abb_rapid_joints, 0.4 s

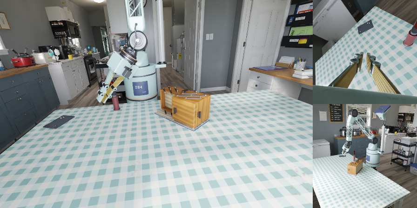R joints -3 39 135 -83 40 41, 570 -193 173, 1 -64 -76, -67 56 -48, 15. Torso joints 155. Base. Camera 1326 29 430, -92 7 -39, 10 99 -6
MoveAbsJ [-2.7,39.5,135.3,-82.7,40.4,40.8], vmax, fine, tool0;
g_MoveTo 14.9;
Set_torso [155.0];
Set_base [0.0,0.0,0.0];

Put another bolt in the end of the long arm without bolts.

MoveAbsJ [5.2,44.4,139.3,-105.2,47.1,40.9], vmax, fine, tool0;
g_MoveTo 10.1;
